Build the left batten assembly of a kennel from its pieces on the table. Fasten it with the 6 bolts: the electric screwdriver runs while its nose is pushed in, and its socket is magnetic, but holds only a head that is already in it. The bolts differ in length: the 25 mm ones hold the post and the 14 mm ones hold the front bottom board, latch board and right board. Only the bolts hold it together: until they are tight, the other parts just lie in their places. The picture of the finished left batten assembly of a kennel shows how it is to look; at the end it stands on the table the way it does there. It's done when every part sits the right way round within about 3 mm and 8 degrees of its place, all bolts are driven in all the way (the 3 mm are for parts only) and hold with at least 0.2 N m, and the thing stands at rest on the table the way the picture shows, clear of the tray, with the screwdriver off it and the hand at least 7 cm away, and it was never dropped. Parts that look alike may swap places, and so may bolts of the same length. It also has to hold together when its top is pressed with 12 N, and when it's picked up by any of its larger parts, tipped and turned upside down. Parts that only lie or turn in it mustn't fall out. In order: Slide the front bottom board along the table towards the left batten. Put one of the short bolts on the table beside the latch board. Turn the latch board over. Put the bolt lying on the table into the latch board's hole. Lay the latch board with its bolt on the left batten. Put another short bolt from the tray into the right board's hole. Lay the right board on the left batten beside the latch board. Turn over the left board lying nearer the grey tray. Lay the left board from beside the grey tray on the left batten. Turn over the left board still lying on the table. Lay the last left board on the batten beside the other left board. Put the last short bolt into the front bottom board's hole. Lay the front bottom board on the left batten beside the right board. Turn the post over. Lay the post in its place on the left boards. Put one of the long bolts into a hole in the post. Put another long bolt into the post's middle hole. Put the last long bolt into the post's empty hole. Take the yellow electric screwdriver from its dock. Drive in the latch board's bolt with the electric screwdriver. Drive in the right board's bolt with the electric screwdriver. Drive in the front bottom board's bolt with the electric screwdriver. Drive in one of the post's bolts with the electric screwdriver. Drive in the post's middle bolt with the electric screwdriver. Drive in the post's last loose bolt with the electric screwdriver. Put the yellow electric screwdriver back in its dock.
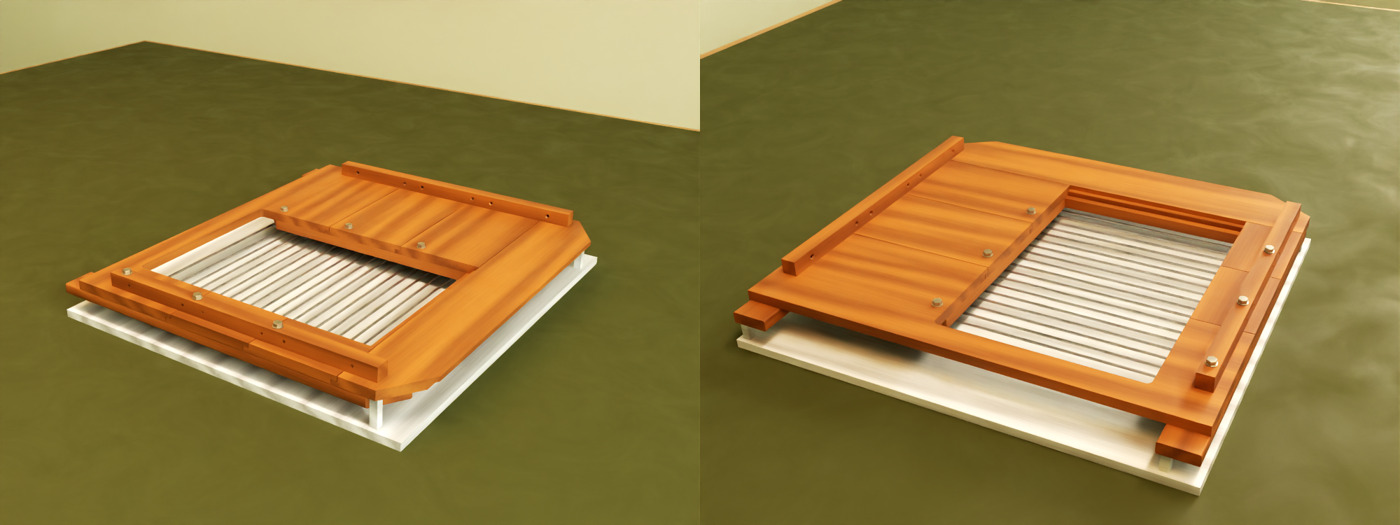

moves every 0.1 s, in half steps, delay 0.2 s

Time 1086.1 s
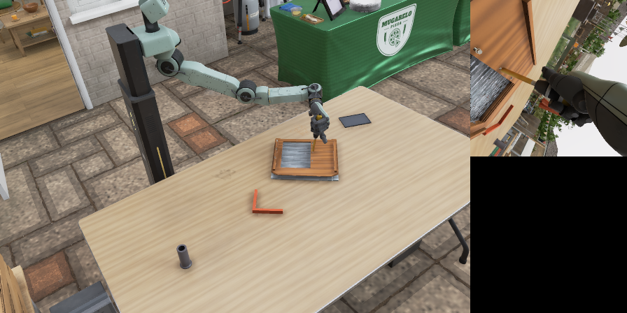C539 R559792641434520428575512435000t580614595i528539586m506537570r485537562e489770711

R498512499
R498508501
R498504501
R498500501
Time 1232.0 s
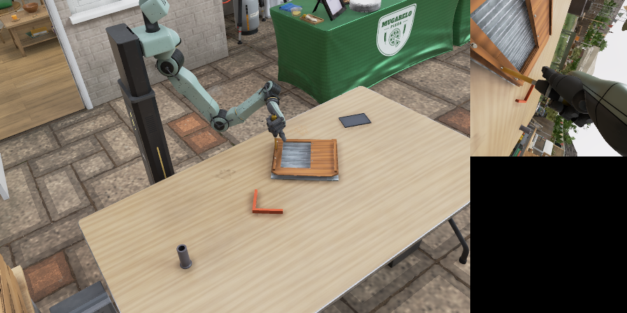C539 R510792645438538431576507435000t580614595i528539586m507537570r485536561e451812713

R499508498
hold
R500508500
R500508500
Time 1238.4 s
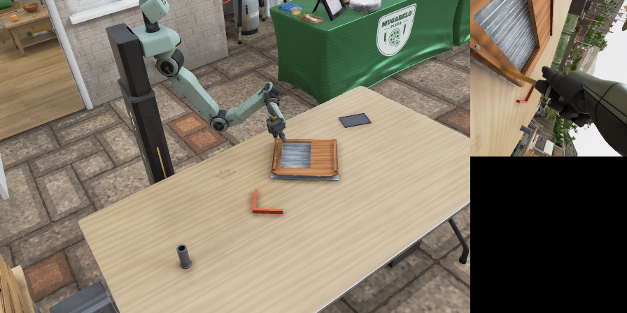C539 R510793645438538431576507435000t580614595i528539586m506537571r485536561e450812713

R505490503
R502480501
R502470501
R501478502
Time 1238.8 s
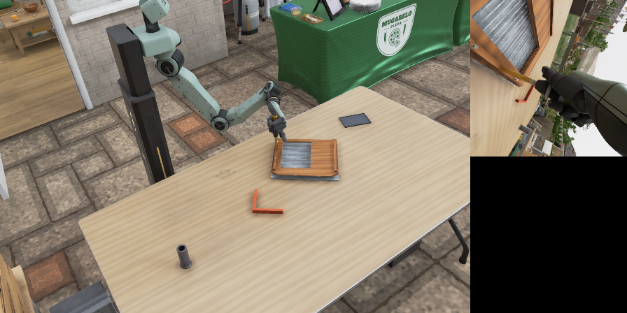C539 R510792645437537431576508435000t580614595i528539586m507537571r485536561e451812713

hold
hold
hold
hold
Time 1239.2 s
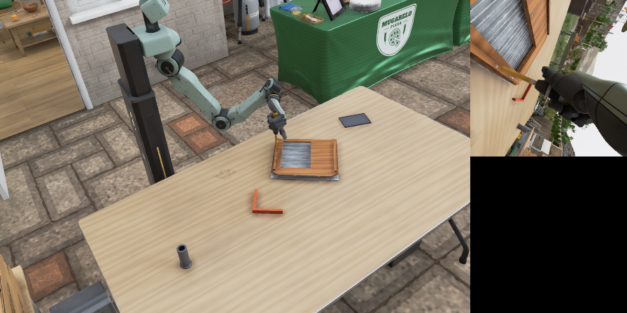C539 R511788645437536431576508435000t580614595i528539586m507537570r485536561e453811713

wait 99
R499498498
R498492492
R495486481
R491484461
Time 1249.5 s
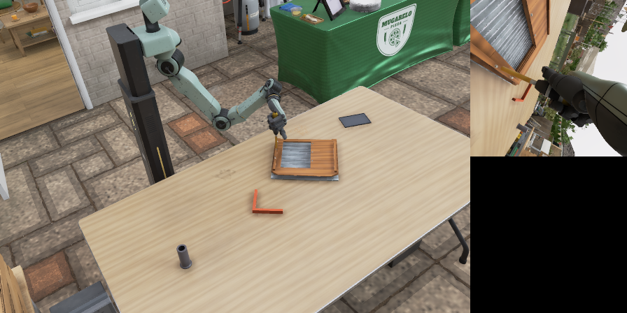C539 R511788645437536431576508435000t580614595i528539586m507537570r485536561e453811713

R488484443
R487490437
R487500446
R491506467
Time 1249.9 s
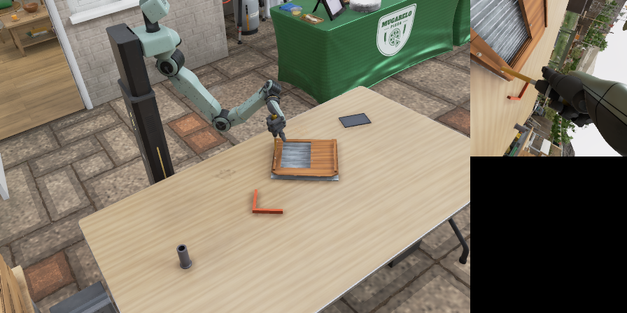C539 R509785635437536431576508435000t580614595i528539586m507537570r485536561e454809709

R496506487
hold
hold
hold
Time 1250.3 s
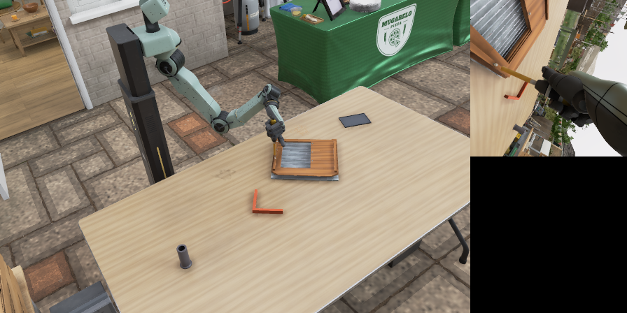C539 R507786628437536431576508435000t580614595i528539586m507537570r485536561e453810705

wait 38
R500500500
R500502500
R500506500
R501508502
R499508502
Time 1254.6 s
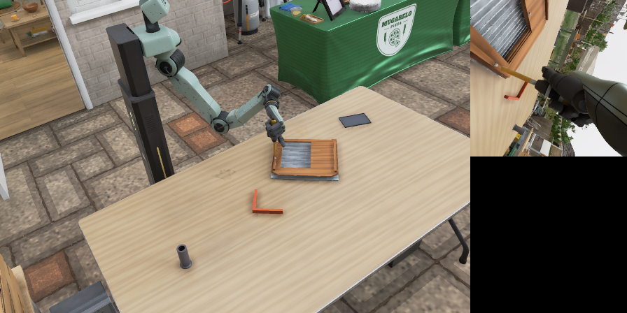C539 R507786628437536431576508435000t580614595i528539586m507537570r485536561e452810705

R499506502
R500504500
hold
hold
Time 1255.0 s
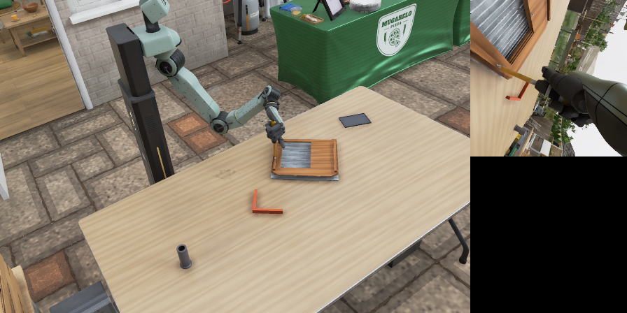C539 R507788629437536431576508435000t580614595i528539586m507537570r485536561e451810706

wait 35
R501502502
R501504502
R498504501
R498504501
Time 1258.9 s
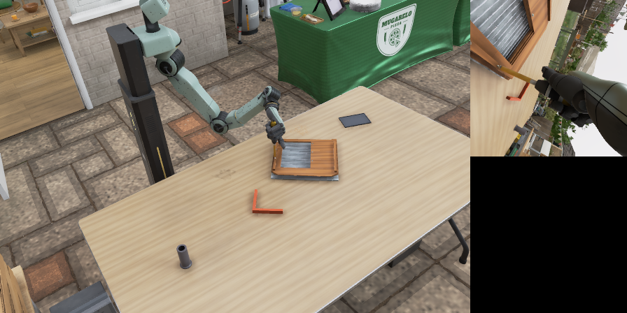C539 R507789628437536431576508435000t580614595i528539586m507537570r485536561e451811706

R498506501
R499506498
R499506498
R499508498
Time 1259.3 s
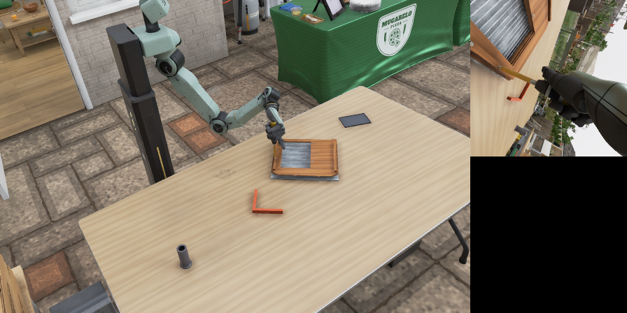C539 R507790629437536431576507435000t580614595i528539586m507537570r485536561e451811706

R498508499
hold
R498508499
hold
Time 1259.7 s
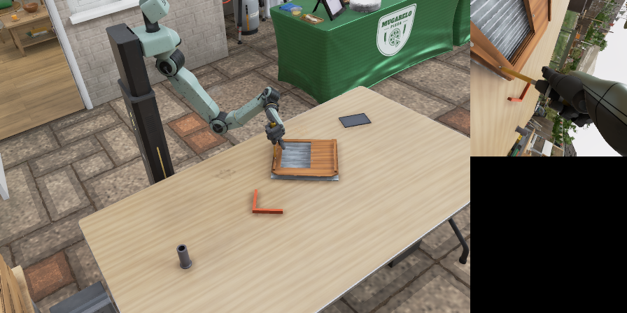C539 R507790628438537431576507435000t580614595i528539586m507537570r485536561e450811706

hold
R500508500
hold
R500508500
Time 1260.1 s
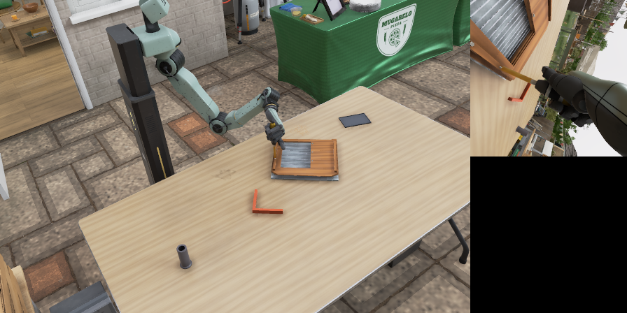C539 R507791628438537431576507435000t580614594i528539586m507537570r485536561e450811706

R500510500
hold
hold
R500508500
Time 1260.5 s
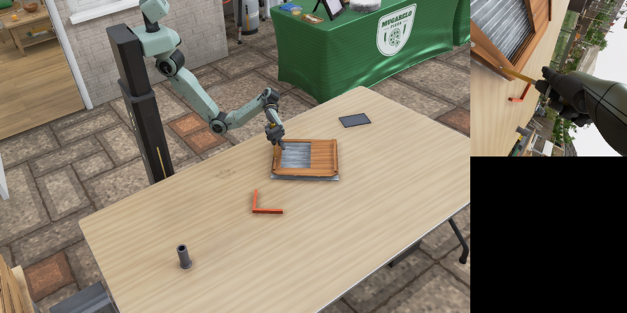C539 R507791628438537431576507435000t580614594i528539586m507537570r485536561e450811706

R500510500
hold
hold
R500510500
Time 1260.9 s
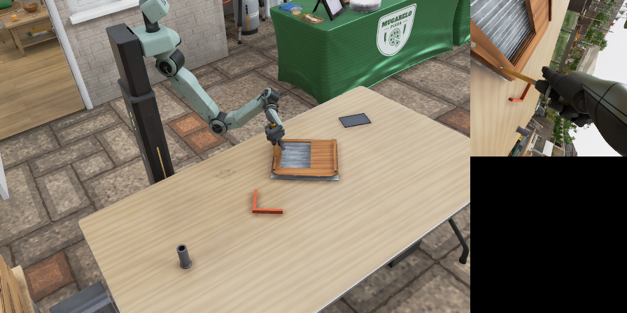C539 R507791628438538431576507435000t580614594i528539586m506537570r485536561e450811706

hold
hold
R500510500
hold
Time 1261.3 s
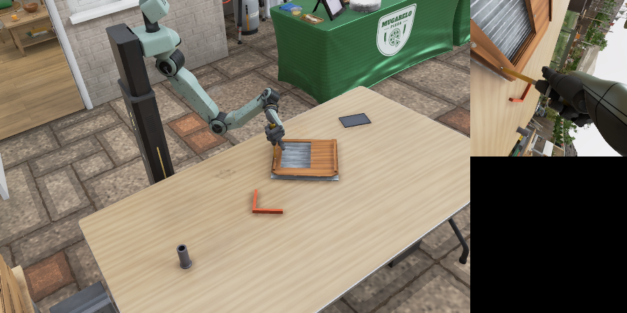C539 R507792628438538431576507435000t580614594i528539586m506537570r485536561e450811706

R500510500
hold
R500510500
hold
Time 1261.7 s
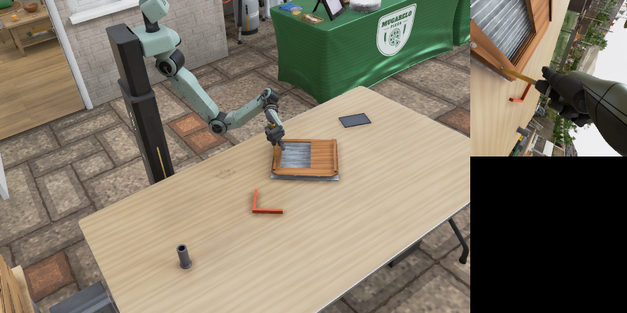C539 R507792628438538431576507435000t580614594i528539586m506537570r485536561e450812706

R500510500
hold
R500512500
hold
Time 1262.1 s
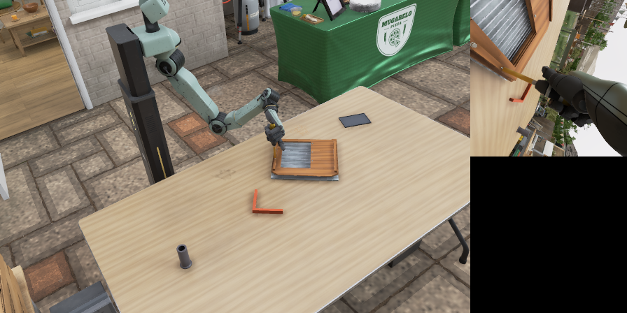C539 R507792628438538431576507435000t580614594i528539586m506537570r485536561e450812706

R500510500
hold
hold
hold
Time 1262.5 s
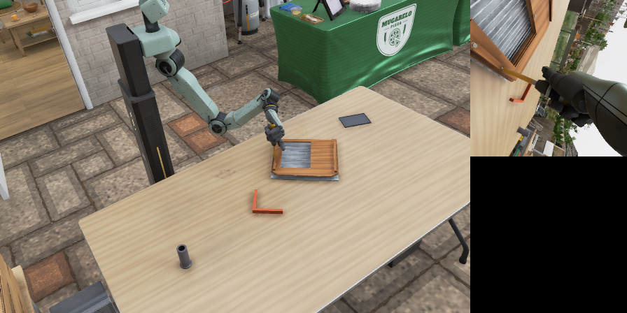C539 R507792628438538431576507435000t580614594i528539586m506537570r485536561e449812706

R501510502
hold
R500510500
hold
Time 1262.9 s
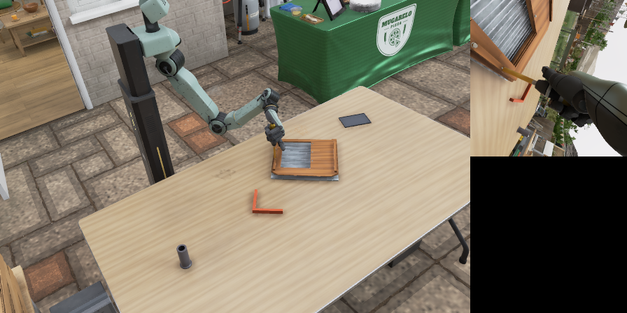C539 R507792628438538431576507435000t580614594i528539586m506537570r485536561e449812706

hold
R500510500
hold
hold
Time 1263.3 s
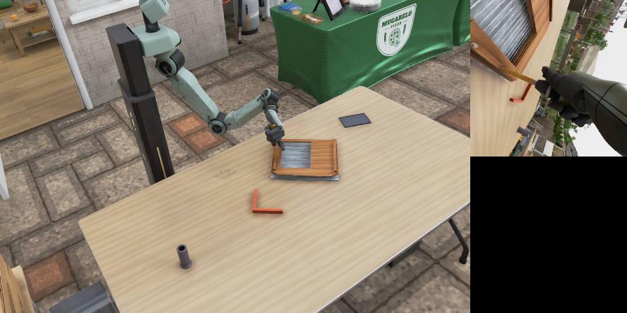C539 R507792628438538431576507435000t580614594i528539586m506537570r485536561e449812706

R500510500
hold
R500510500
hold
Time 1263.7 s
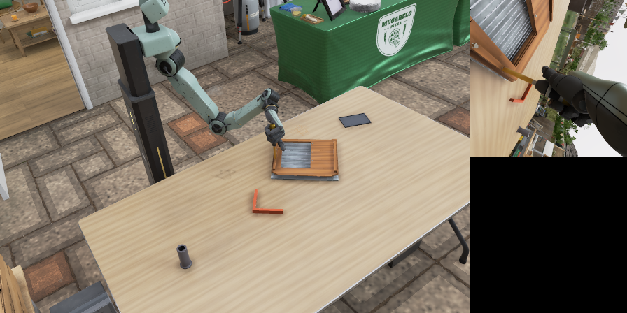C539 R507792628438538431576507435000t580614594i528539586m506537570r485536561e449812706

hold
R500510500
hold
hold
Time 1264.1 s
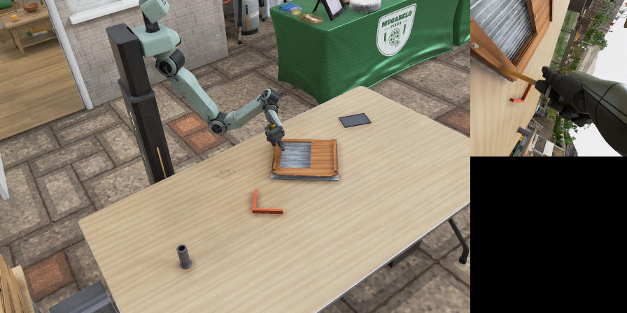C539 R507793628438538431576507435000t580614594i528539586m506537570r485536561e449812706

R500510500
hold
hold
R502510499
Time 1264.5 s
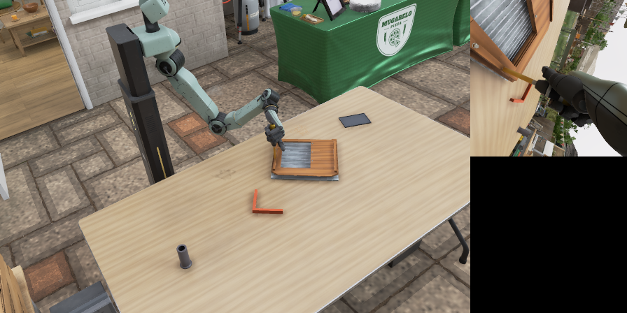C539 R507793628438538431576507435000t580614594i528539586m506537570r485536561e449812706

hold
R500510500
hold
hold
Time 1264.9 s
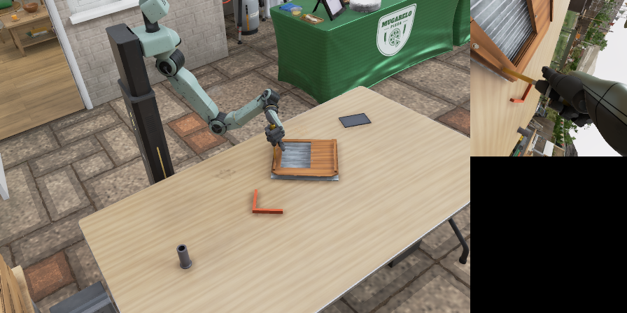C539 R507793628438538431576507435000t580614594i528539586m506537570r485536561e449812706

hold
hold
R500510500
hold
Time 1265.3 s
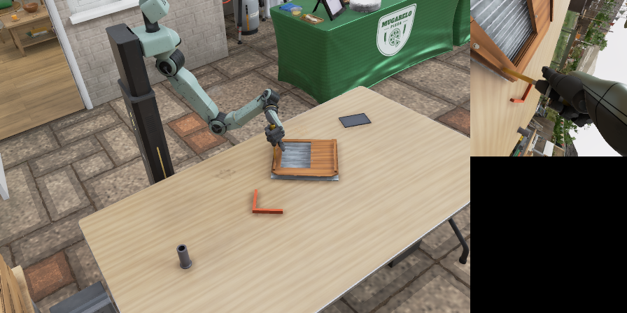C539 R507793628438538431576507435000t580614594i528539586m506537570r485536561e449812706

hold
R500510500
hold
R500512500
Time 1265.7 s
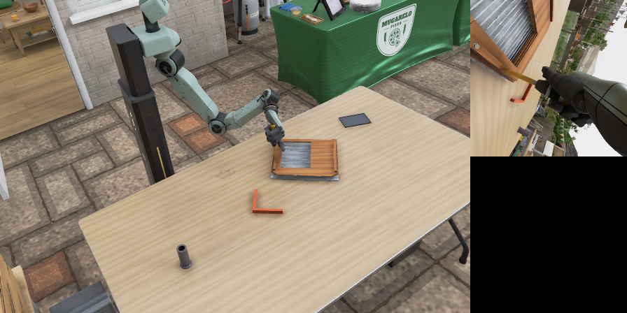C539 R507793628438538431576507435000t580614594i528539586m506537570r485536561e449812706

hold
R500510500
R500510500497500505500
hold
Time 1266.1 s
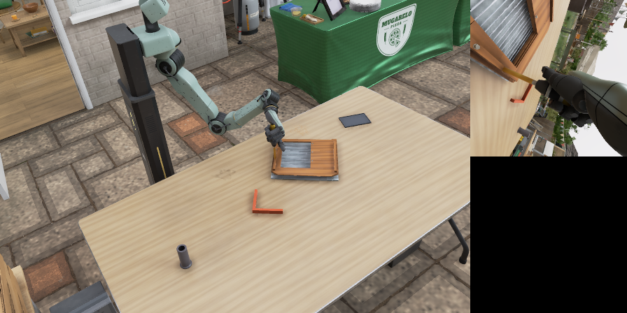C539 R507793628438538431576507435000t580614595i528539587m506537571r485536562e449812706

hold
R500512500
hold
hold
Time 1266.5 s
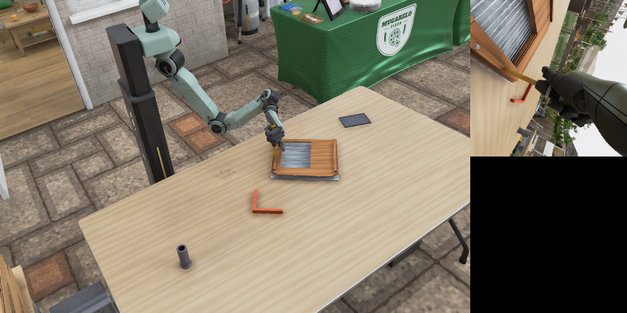C539 R507793628438538431576506436000t580614595i528539586m506537571r485536561e449812706

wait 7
R502510499
R504506501
R506500500
R507496502
R505490503
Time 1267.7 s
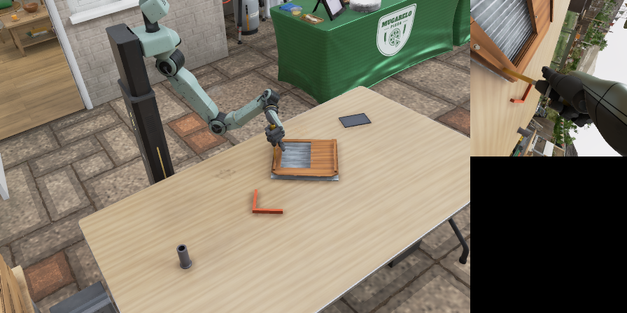C539 R507793628438538431576507435000t580614595i528539586m506537570r485536561e449812706

R503480503
R503472503
R501480502
hold
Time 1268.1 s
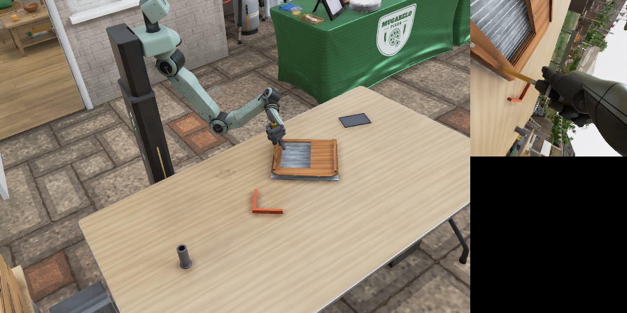C539 R508790628438536430576508436000t580614595i528539586m507537571r485536561e451811706

hold
R500498500
hold
hold
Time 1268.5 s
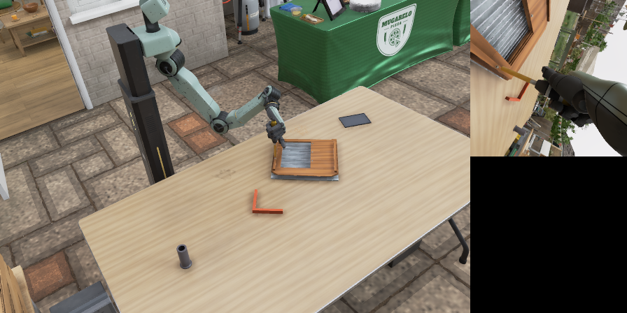C539 R508788628438536430576508436000t580614595i528539586m507537571r485536561e452810706

hold
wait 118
R500496500
R500486500
R498474501
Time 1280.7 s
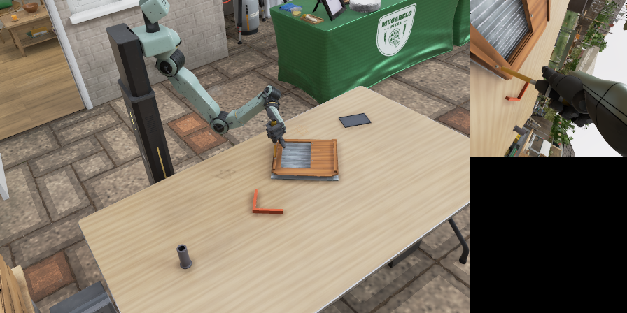C539 R508788629437535430576508435000t580614595i528539586m507537571r485536561e452810706

R498464501
R500460500
R500462500
R500468500
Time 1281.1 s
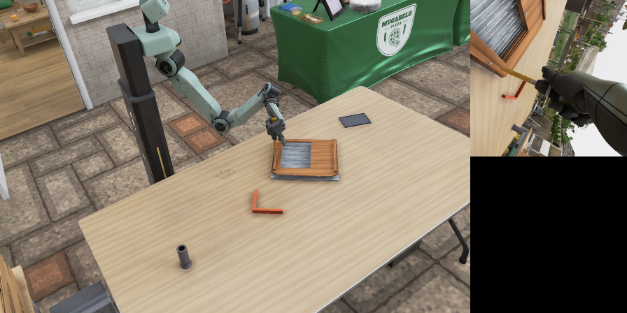C539 R508782628438535430576508436000t580614595i528539586m507537571r485536561e454809705

R498482501
hold
R501498502
hold
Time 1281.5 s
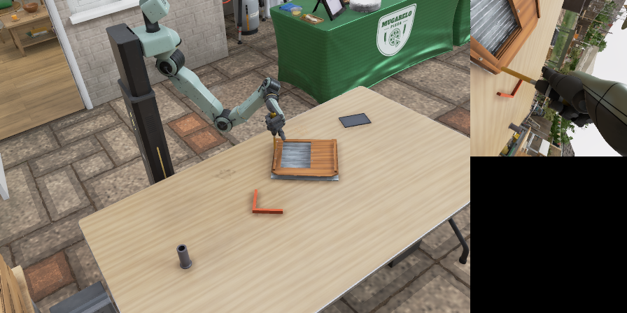C539 R508777628438536431576508435000t580614595i528539586m507537571r485536561e457806704

hold
hold
hold
B496500498
R496498495 B485500493
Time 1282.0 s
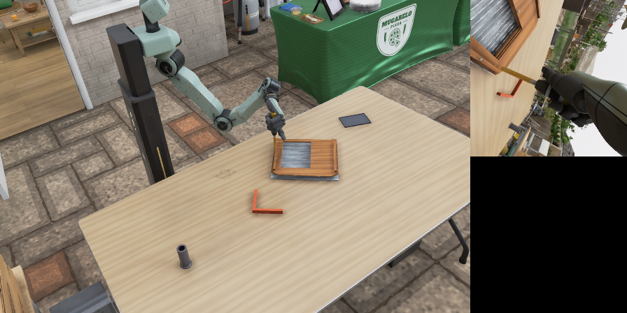C539 R508777629437535430576508435000t580614595i528539586m507537571r485536561e457806704

R487498485502502499500 B472500486
R478496473501506498500 B461501480
R478498475 B456501477
R487498485501502498500 B459501480
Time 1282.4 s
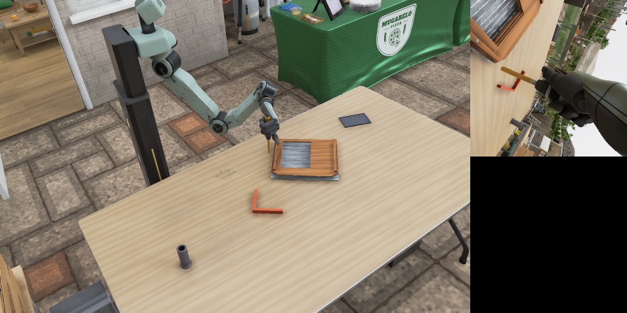C539 R500777622435535432574508433000t580614595i528539586m507537571r485536561e451806699

R501498502 B469500485
R513500517500498500500 B482500492
R522502525500496500500
R520500521500496500500
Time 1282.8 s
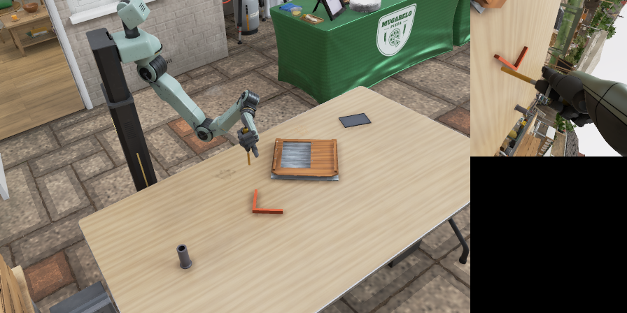C539 R475777603430536438568507427000t580614595i528539586m507537571r485536561e434806685

R513498515500496500500
R505498509
hold
hold
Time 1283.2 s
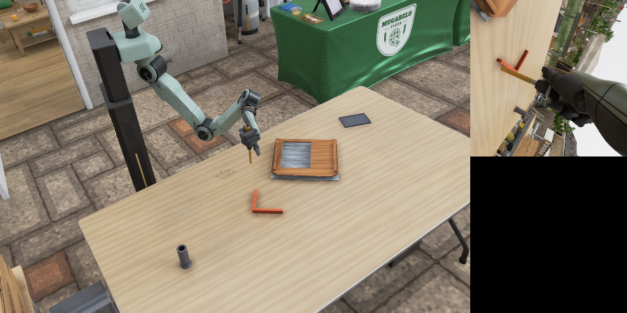C539 R477777607432535436570507429000t580614595i528539586m507537571r485536561e433806687

hold
R500498500
hold
hold
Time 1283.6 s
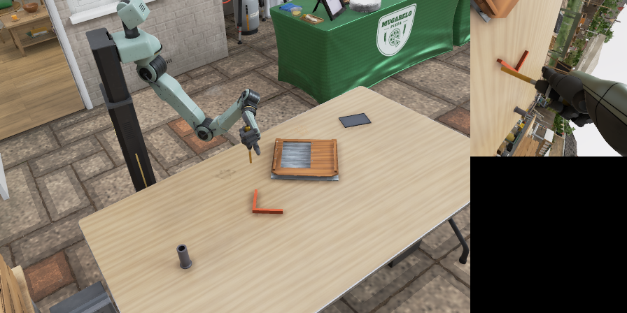C539 R478777607432536436570507429000t580614595i528539586m507537571r485536561e433806687

hold
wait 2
R496496495
R489494484
R480490466502496499500
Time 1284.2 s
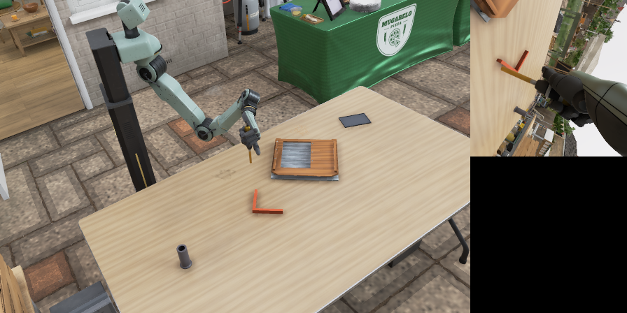C539 R478777607432536436570507429000t580614595i528539586m507537571r485536561e433806687

R471486450502494499500
R461482434499494498500
R453478422499494498500
R449478414499492498500
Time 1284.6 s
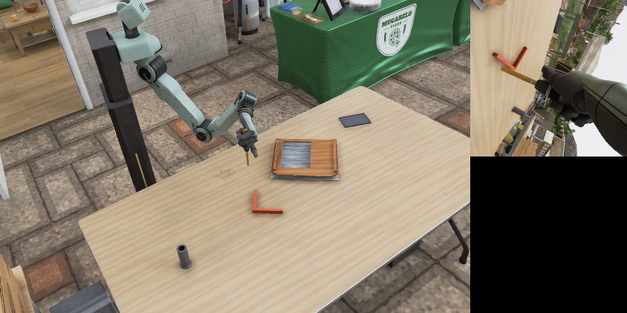C539 R474775600433536435572508431000t580614595i528539586m507537571r485536561e432806683

R447478413499492498500
R447480413500492500500
R447482413500492500500
R447486413499492498500
